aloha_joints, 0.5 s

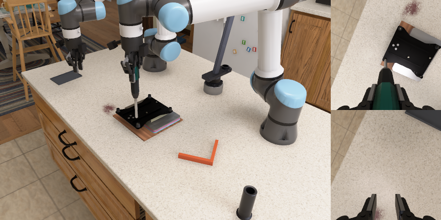R joints -10 4 112 117 90 50, 558 -371 172, 0 0 -100, -87 -50 0, 30. L joints 26 13 85 97 90 -38, 523 48 287, -1 1 -100, -89 -45 1, 28. Camera 1036 817 761, -54 -62 -57, -76 65 1
[0.451, 0.220, 1.477, 1.684, 1.574, -0.655, 0.33, -0.175, 0.075, 1.958, 2.036, 1.570, 0.876, 0.35]

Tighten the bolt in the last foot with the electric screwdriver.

[0.458, 0.229, 1.493, 1.710, 1.574, -0.649, 0.00, -0.175, 0.074, 1.959, 2.037, 1.570, 0.876, 0.35]
